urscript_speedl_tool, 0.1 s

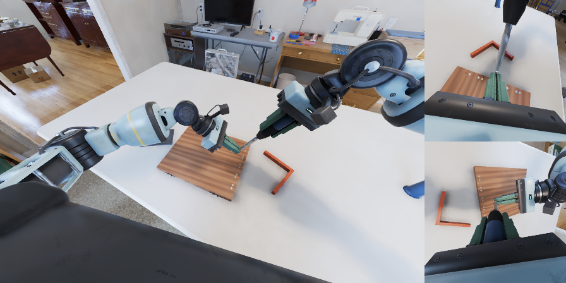R 159 279 277, -48 87 13, -84 -50 21, 32. L 83 393 294, 77 61 -19, -25 0 -97, 2. Base. Head 14 50. Camera 1269, 0 77 64, 100 0 0

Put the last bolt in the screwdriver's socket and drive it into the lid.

speedl(in_tool([0.007, 0.001, 0.017, 0.00, 0.00, 0.00]), a=5) # right
rq_move(255) # right
speedl(in_tool([0.000, 0.000, 0.000, 0.00, 0.00, 0.00]), a=5) # left
rq_move(255) # left
set_base([0.000, 0.000, 0.00])
set_head([0.00, 0.00])
